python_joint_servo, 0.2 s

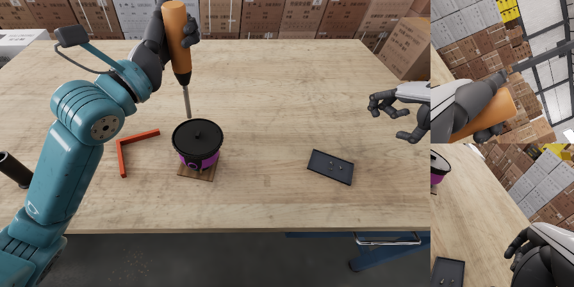R joints 32 71 -6 112 82 -67 -5, 510 -367 175, 10 6 -99, 87 49 11, 30, tips 16 14 110, 16 76 109, 6 43 75. L joints 43 17 -27 126 26 -40 120, 541 10 372, 18 -93 32, -98 -15 13, 0, tips 65 -96 78, 21 -33 84, 5 -31 73. Torso joints 212. Base. Head 0 50. Camera 187 0 501, 64 0 -77, 0 -100 0
right.servo_j([0.562, 1.248, -0.098, 1.961, 1.440, -1.167, -0.084])
right.gripper.move(0.030)
right.move_thumb(0.016, 0.014, 0.110)
right.move_index(0.016, 0.076, 0.109)
right.move_middle(0.006, 0.043, 0.075)
left.servo_j([0.756, 0.304, -0.476, 2.196, 0.452, -0.692, 2.095])
left.gripper.move(0.000)
left.move_thumb(0.065, -0.096, 0.078)
left.move_index(0.021, -0.033, 0.084)
left.move_middle(0.005, -0.031, 0.073)
torso.move(0.212)
base.move(0.000, 0.000, 0.000)
head.move(0.001, 0.871)

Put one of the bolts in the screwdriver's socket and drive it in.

right.servo_j([0.620, 1.162, -0.204, 1.829, 1.406, -1.176, -0.230])
right.gripper.move(0.017)
right.move_thumb(0.017, 0.025, 0.106)
right.move_index(0.017, 0.067, 0.108)
left.servo_j([0.783, 0.471, -0.416, 2.176, 0.637, -0.633, 2.087])
left.move_thumb(0.065, -0.096, 0.079)
left.move_index(0.021, -0.032, 0.075)
left.move_middle(0.006, -0.033, 0.064)
